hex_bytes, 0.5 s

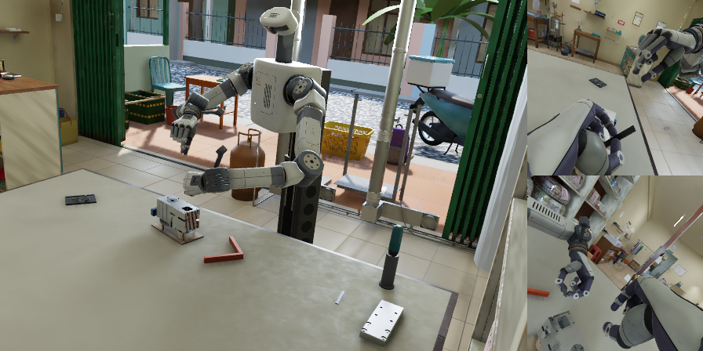R -239 481 1548, -7 91 -41, -15 -42 -90, 10, tips 15 29 125, 15 65 126, 7 43 74, -10 40 66, -22 39 60. L -161 575 1459, 18 57 80, 97 3 -24, 0, tips 17 -37 106, 18 -57 108, 7 -45 64, -10 -43 56, -22 -41 52. Base. Camera 778, 3 34 94, 100 -9 0

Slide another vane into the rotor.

7FD802805800800800E7280080080080080080080080080080080080080080080093D48995F86DAB1754FE9800800800800800800800800800800800800800800800800800800
